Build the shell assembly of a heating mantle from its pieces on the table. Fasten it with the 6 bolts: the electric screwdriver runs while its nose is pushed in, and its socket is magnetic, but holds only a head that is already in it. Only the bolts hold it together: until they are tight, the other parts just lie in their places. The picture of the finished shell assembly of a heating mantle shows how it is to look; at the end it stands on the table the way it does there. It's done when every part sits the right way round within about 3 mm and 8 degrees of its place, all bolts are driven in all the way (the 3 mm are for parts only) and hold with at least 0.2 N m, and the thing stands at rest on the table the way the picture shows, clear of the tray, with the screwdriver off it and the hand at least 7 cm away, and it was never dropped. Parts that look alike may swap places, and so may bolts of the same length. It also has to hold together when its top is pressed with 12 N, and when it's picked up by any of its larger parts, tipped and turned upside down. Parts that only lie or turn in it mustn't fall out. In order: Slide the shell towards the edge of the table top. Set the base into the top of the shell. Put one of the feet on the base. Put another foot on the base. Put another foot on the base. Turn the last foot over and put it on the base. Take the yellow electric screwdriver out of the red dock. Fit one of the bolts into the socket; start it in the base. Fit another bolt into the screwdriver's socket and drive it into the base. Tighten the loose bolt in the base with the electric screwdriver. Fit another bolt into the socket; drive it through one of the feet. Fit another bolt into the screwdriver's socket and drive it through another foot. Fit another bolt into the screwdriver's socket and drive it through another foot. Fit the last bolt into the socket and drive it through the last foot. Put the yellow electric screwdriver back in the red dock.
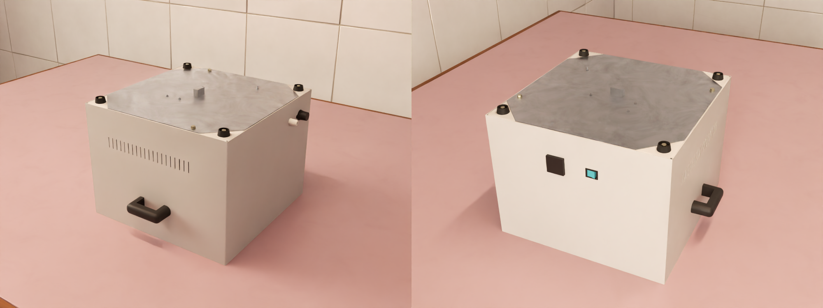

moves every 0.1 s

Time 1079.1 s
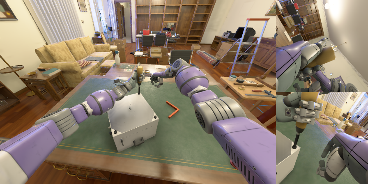C538 R528593386479598502444486581002t518535606i518559608m506544574r490541566e557556294 L515564380593465496497503400000t567405579i521468578m505473563r489473554e430572298 E507539

hold
hold
hold
hold
hold
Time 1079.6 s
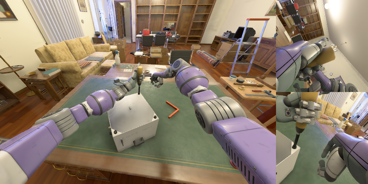C538 R528593386479598502444486581002t518535606i518559608m506544574r490541566e557556294 L515564380593465496497503400000t567405579i521468578m505473563r489473554e430572298 E507539

hold
hold
hold
hold
hold
